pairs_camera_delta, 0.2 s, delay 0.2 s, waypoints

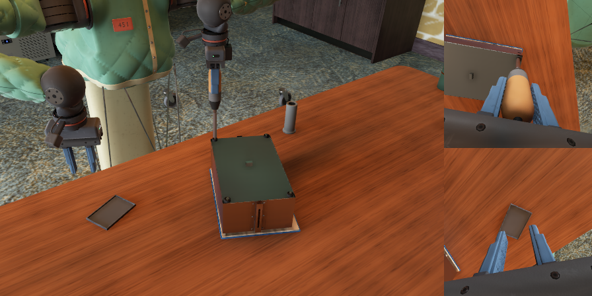R -327 44 960, 0 82 58, -99 6 -8, 34. L -21 -171 1117, -1 83 56, -8 -56 82, 35. Camera 791, 0 -82 -57

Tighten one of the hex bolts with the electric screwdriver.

R: position x=-1 y=+1 z=+0 rotation rx=-0.4 ry=+0.3 rz=+0.1 | L: position x=-1 y=+2 z=+1 rotation rx=+0.2 ry=+0.4 rz=+0.3 grip=-10
